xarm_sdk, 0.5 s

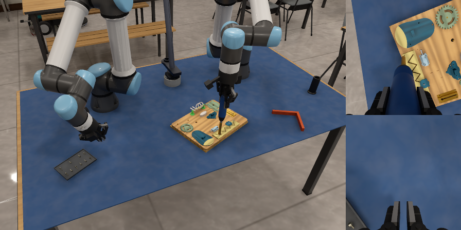R 405 -507 90, -29 35 -89, 11 94 33, 8. L 550 -5 236, -1 1 -100, -100 4 1, 32. Camera 1337 -579 925, -71 31 -63, 40 92 1
right.set_servo_cartesian([405.3, -506.5, 89.9, 159.7, -17.9, 179.6])
right.set_gripper_position(79)
left.set_servo_cartesian([550.4, -5.0, 236.1, 179.6, 0.4, -92.0])
left.set_gripper_position(318)

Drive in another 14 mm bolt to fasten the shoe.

right.set_servo_cartesian([418.8, -568.6, 84.7, 167.9, -2.5, 191.2])
right.set_gripper_position(89)
left.set_servo_cartesian([550.3, -5.0, 237.0, 179.6, 0.4, -92.0])
left.set_gripper_position(0)
